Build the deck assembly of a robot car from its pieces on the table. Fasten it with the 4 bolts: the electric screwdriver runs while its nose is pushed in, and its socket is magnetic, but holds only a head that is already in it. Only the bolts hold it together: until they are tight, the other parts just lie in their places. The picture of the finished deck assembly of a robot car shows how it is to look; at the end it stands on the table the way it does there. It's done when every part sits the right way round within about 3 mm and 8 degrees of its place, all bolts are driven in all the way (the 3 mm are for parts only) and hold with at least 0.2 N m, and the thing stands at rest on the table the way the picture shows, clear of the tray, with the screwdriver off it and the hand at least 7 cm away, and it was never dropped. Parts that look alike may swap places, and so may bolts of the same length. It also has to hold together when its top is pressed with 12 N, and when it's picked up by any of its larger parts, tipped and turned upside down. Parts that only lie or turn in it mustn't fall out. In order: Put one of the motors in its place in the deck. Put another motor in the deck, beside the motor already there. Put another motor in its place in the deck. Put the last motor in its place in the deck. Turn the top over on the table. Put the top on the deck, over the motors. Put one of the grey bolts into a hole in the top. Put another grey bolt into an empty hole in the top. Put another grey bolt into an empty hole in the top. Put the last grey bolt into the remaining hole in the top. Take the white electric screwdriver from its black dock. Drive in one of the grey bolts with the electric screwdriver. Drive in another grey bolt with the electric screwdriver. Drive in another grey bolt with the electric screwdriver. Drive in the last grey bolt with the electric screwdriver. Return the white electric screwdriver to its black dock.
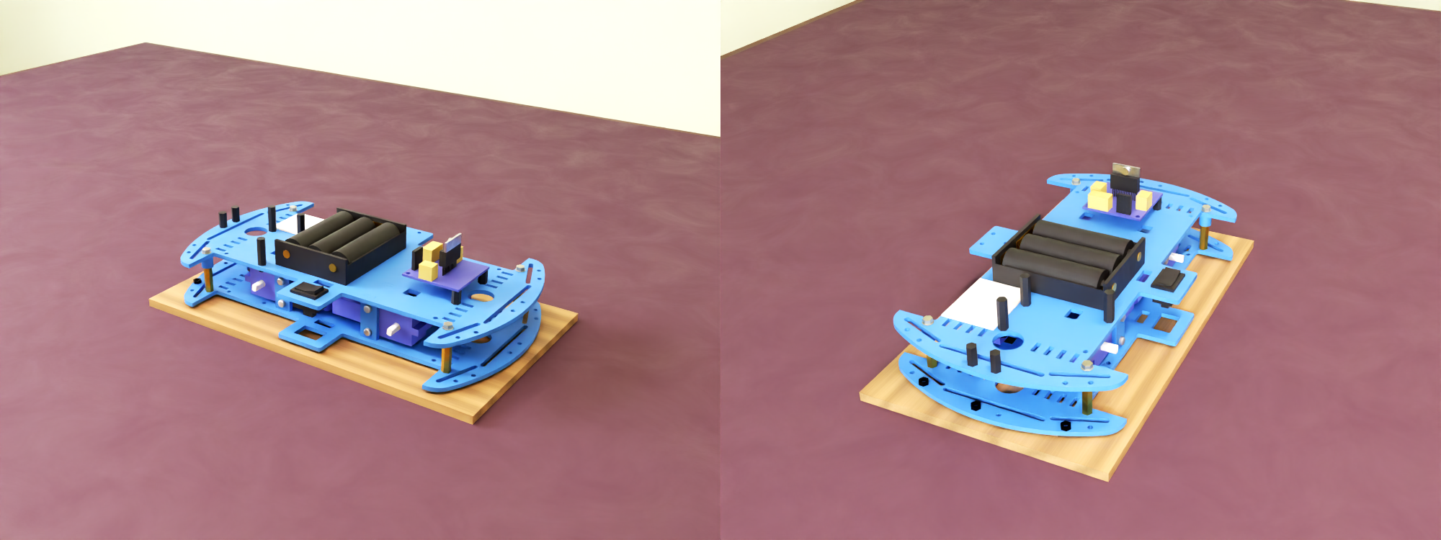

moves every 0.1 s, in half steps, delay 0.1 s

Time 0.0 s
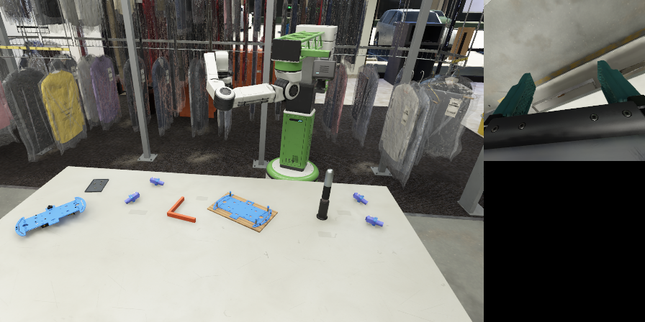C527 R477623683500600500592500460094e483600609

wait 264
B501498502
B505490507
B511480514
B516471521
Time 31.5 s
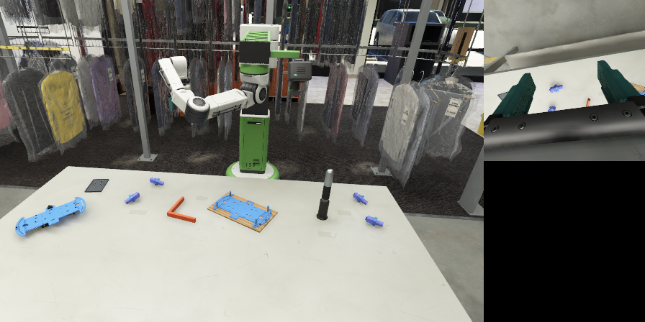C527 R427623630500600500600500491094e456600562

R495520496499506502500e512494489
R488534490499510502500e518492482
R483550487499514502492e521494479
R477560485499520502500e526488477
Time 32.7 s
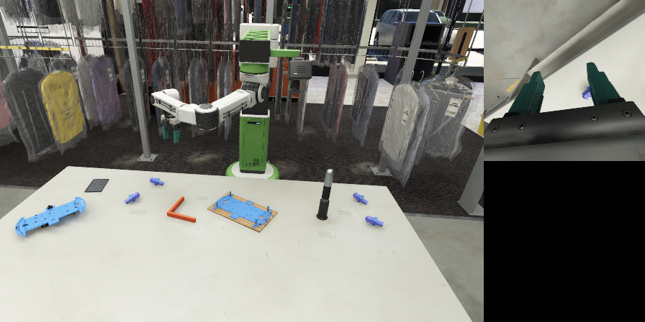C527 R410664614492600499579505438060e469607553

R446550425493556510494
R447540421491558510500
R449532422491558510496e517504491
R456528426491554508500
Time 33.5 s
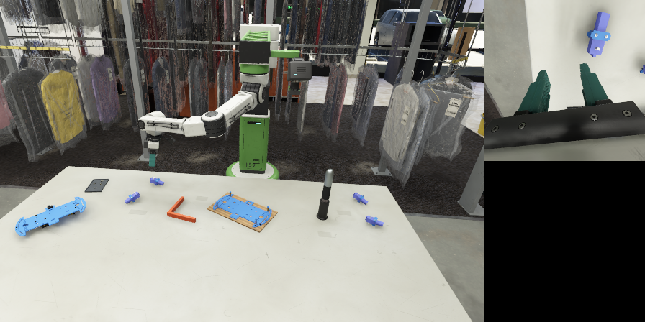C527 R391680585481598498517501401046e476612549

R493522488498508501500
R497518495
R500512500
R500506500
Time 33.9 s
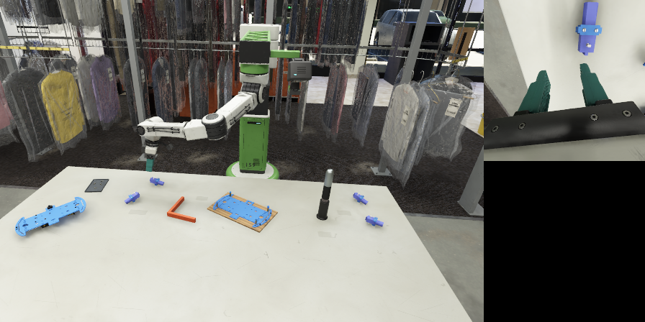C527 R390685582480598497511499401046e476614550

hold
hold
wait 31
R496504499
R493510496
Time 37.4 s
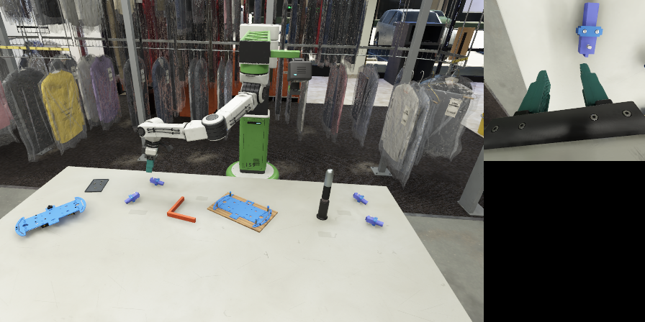C527 R390685582480598497511499401046e476614550

R485518493e489504507
R476526490
R474534488
R476540489
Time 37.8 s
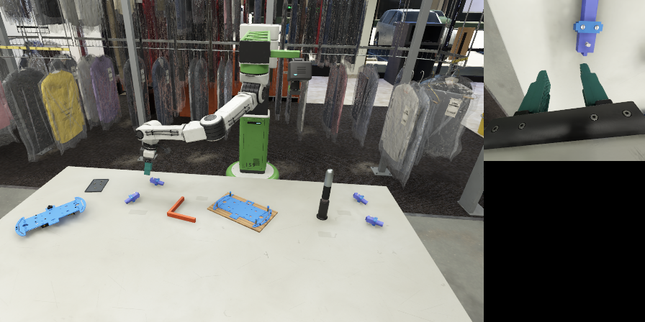C527 R386690580480598497511499401046e473617552

R483536493
R490530499
R496522499
R498516499
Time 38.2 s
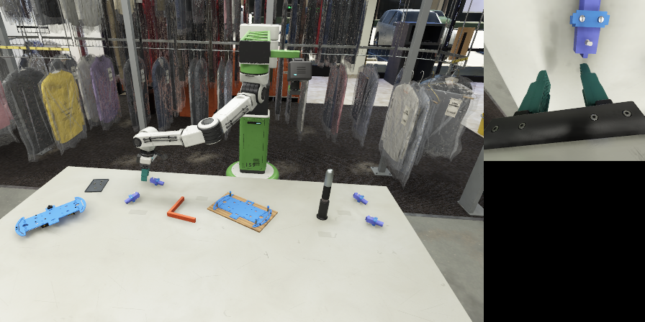C527 R383697579480598497511499401046e471621555

R500508500
hold
hold
hold
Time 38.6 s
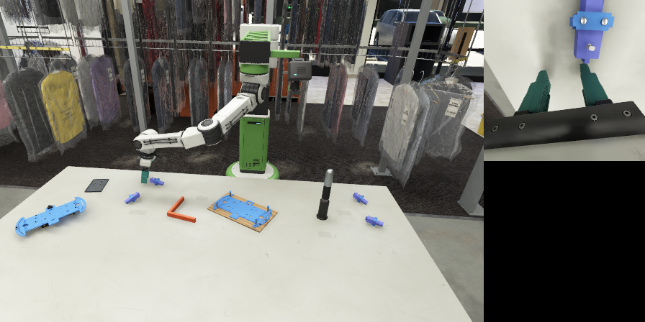C527 R383699579480598497511499401046e471622555

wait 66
R499494502500502500500
R499488502
R503480503499506498500
R507476504497512497500e498478493
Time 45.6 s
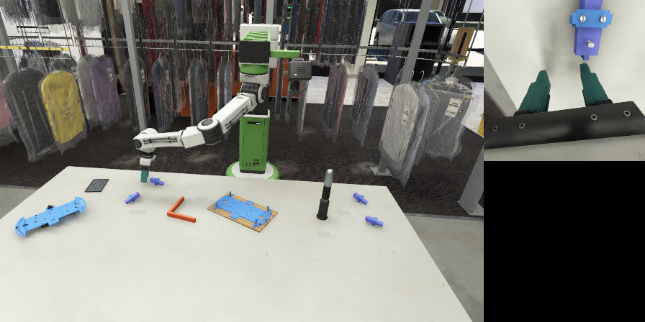C527 R383697579480598497509499400046e471621555

R511474505495524494500
R516474503492534493500
R521474506486544492500
R525478508480552490500e490462499
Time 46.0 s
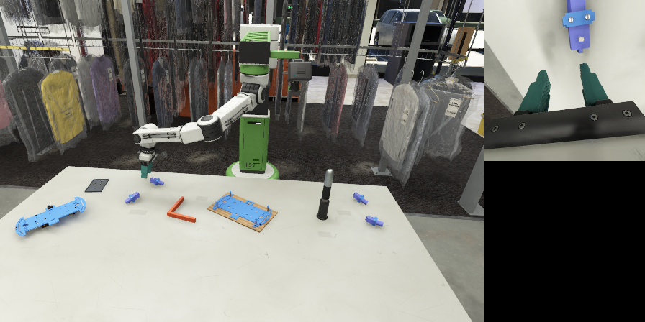C527 R386691580484599495485492401046e470615553

R527482508474560488500
R529484507469564486500
R529486509464564487500
R525486508460562488500e473448513
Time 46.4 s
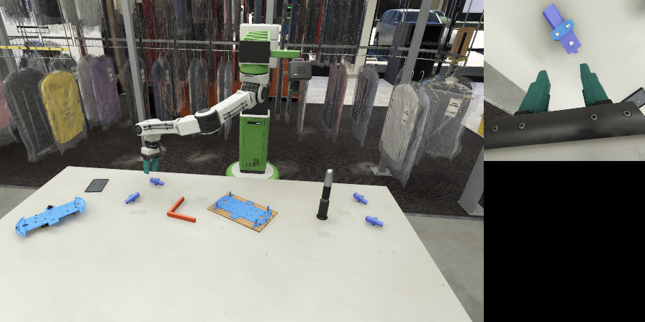C527 R392688582487597479442476422046e467606554

R524488503454558486500
R522486503450554487500
R523486501446550486500
R521486500442546484500e444456552
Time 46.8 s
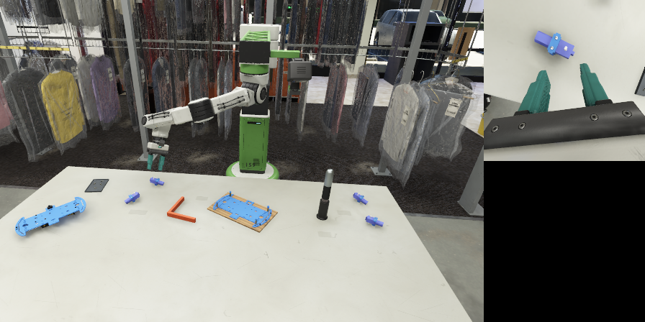C527 R397685583483586452414463464046e459596559

R515488498444538485500
R511494497448532486500
R509502497455524488500
R507506496463516491500
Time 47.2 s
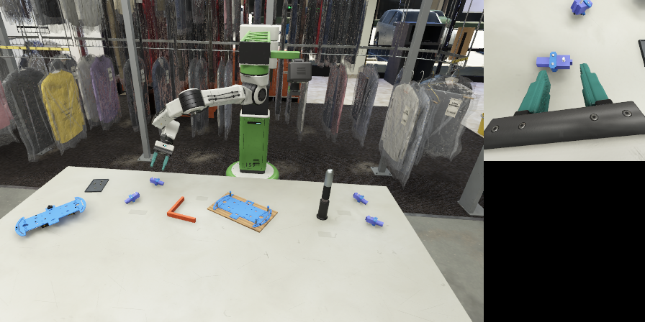C527 R400684582476565428406466501046e448592571

R506510495475510494500
R502514492483506495500
R500516494e489510515
R499514496
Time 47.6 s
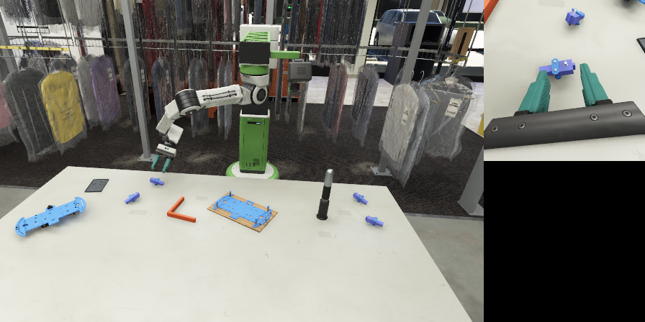C527 R400687581474555421405470511046e444595576

hold
R501502498500500500500
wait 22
R500502500
R501506498
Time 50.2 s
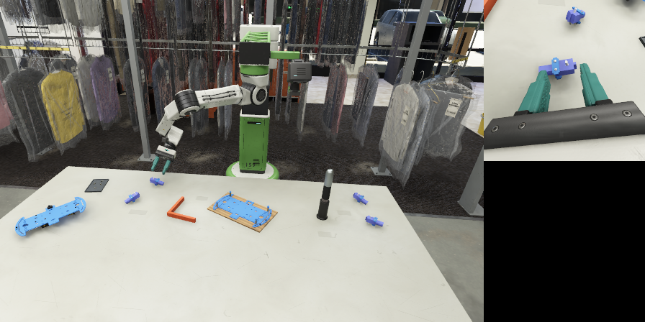C527 R400688580474555421405470511046e444596576

R500510494
R497514491
R496518486
R497520482
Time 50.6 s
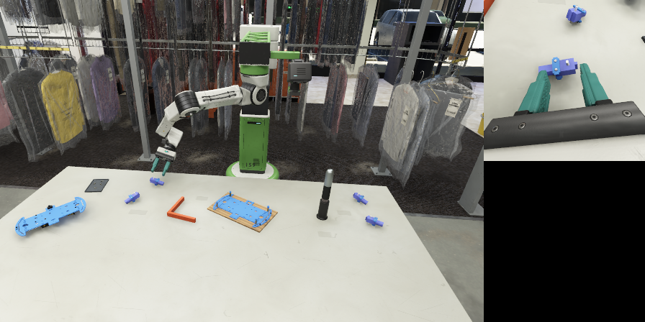C527 R400691578474555421405470511046e444598576

R495516482
R495512484
R495508488
R497506491
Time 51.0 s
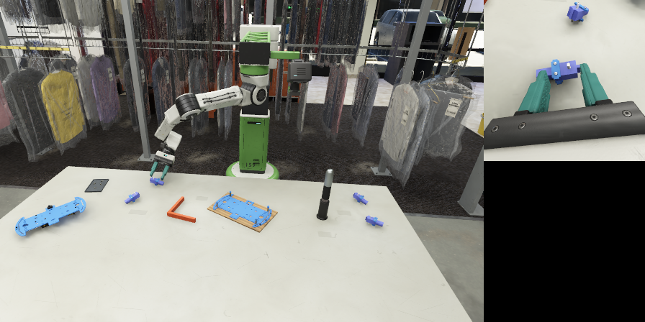C527 R399694575474555421405470511046e445600575

R499504496
R501502498
hold
R500500500500500500479
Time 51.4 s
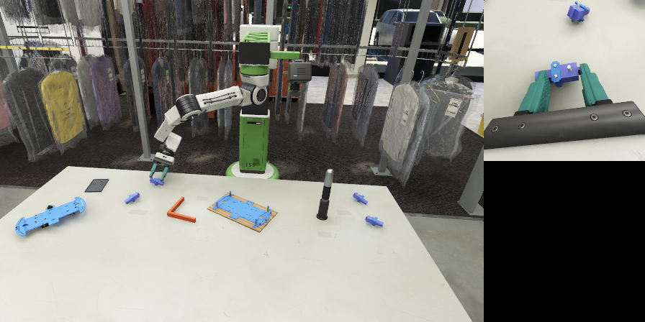C527 R398694574474555421405470511046e445600574

hold
hold
hold
hold
hold
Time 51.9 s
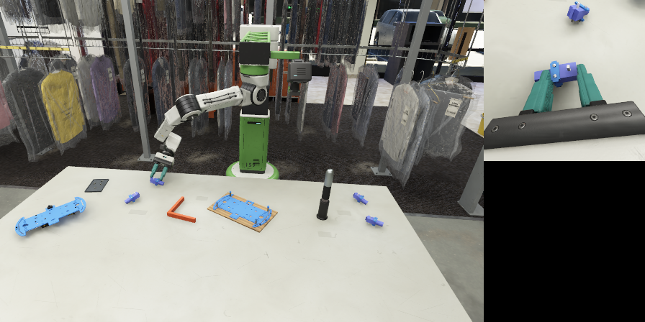C527 R398694574474555421405470511037e445600575

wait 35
R500498500
R500492500
R500486500
R499480502
R500474500e500476500
